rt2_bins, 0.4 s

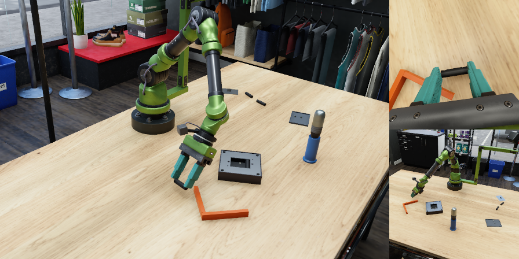R 364 -274 56, -10 -56 -82, -98 17 0, 48. Camera 931 -1024 732, -51 72 -48, 80 60 5

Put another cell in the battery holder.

0 158 191 138 171 124 62 152
